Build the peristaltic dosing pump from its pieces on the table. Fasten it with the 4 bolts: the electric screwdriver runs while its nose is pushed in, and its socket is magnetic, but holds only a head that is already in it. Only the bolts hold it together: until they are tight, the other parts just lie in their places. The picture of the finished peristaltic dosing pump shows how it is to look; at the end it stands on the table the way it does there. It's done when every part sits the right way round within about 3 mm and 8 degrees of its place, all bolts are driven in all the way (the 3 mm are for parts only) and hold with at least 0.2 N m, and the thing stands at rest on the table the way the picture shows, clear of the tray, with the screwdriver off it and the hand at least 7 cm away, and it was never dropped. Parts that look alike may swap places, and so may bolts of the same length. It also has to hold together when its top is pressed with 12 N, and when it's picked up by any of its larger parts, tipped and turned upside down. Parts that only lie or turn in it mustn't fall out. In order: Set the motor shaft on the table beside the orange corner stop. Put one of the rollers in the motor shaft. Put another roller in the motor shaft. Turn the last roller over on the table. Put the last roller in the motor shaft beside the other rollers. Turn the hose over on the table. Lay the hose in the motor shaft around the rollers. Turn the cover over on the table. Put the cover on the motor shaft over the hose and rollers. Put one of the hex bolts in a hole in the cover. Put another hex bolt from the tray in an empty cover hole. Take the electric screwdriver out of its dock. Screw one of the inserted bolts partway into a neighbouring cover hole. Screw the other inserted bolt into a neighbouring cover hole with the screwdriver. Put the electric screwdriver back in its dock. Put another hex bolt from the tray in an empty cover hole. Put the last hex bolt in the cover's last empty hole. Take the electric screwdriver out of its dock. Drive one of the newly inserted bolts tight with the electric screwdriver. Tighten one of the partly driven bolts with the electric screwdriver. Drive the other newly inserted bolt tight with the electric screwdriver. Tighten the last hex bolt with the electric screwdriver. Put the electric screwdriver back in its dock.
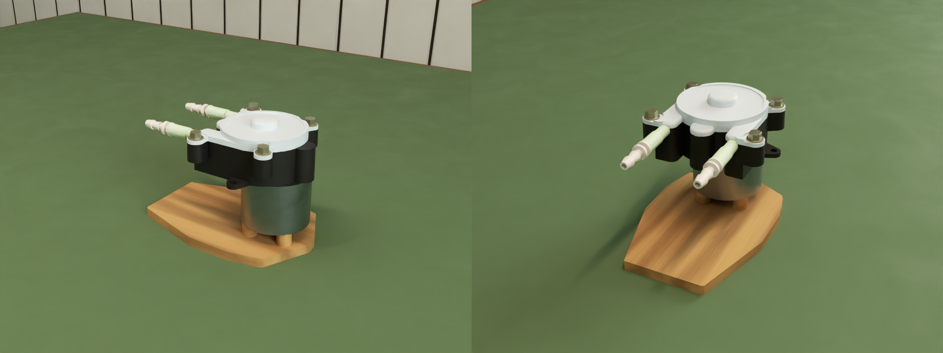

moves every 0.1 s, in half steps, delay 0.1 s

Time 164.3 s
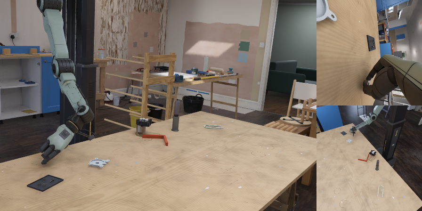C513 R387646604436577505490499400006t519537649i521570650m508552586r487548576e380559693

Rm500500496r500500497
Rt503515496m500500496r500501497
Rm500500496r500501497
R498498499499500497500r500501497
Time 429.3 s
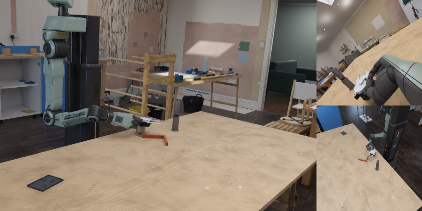C513 R479630726564529571574500433000t523547628i525565631m508554576r487552568e351639751

hold
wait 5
Rt500503499i500498499
Rt500501500i500499500
Rt500499500i500501500
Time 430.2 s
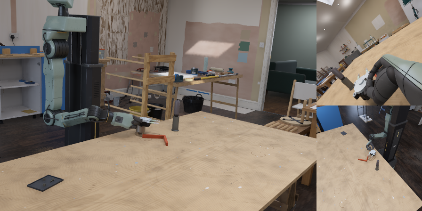C513 R479630726564529571574500433000t523547628i525565631m508554576r487552568e351639751

hold
Rt500498500i500502500
Rt500498500i500502500
Rt500494500i499505500m500500501r500500501
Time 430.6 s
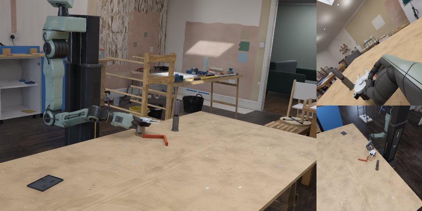C513 R479630726564529571574500433000t523546628i525566631m508554576r487552568e351639751

Rt500492500i499507500m500499506r500498505
Rt500494500m500499507r500497508
Rm500500507r500497508
Rm500500507r500499506
